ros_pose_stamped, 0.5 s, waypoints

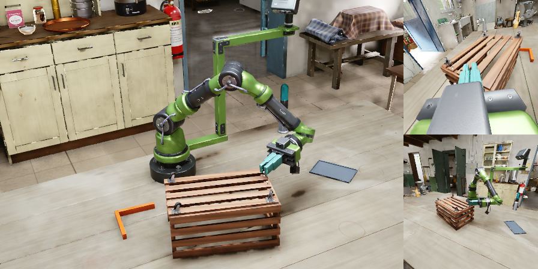R 391 154 180, 38 -92 -12, -92 -38 -1, 6. Camera 1514 -548 981, -81 36 -46, 42 90 -4
pose: {position: {x: 0.3912, y: 0.1542, z: 0.1799}, orientation: {x: 0.622, y: -0.418, z: 0.553, w: 0.365}}
gripper: {position: 0.0061}

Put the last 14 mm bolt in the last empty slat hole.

pose: {position: {x: 0.3916, y: 0.1551, z: 0.1750}, orientation: {x: 0.622, y: -0.418, z: 0.553, w: 0.364}}
gripper: {position: 0.0002}
